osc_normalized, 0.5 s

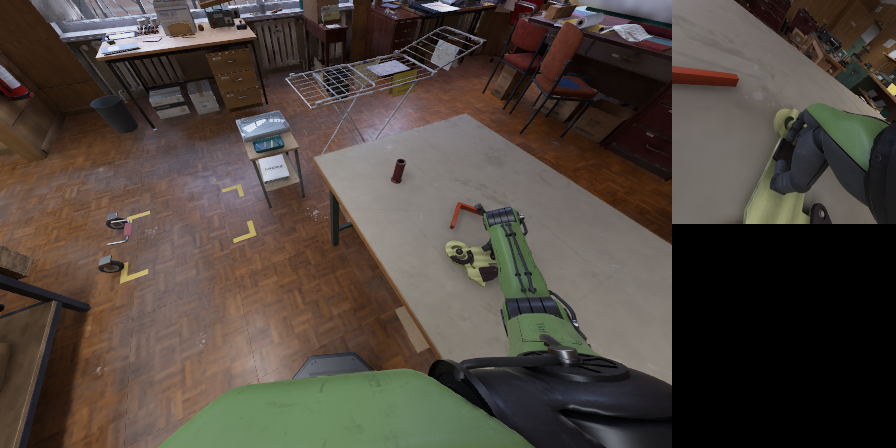R 461 -589 767, -4 -1 -100, 6 -100 0, 19, tips 17 24 107, 17 72 107, 6 45 63, -10 43 56. Base. Head -5 54. Camera 123 -7 1448, 59 -5 -81, -9 -100 0

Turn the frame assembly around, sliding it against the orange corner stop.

[0.081, 0.048, -0.001, -0.024, 0.090, 0.294, 0.92, 0.000, 0.000, 0.000, 0.000, 0.000, 0.000, 0.000, 0.000, 0.000, 0.000, 0.000, 0.000, 0.000, 0.000, 0.000, 0.000, 0.000]
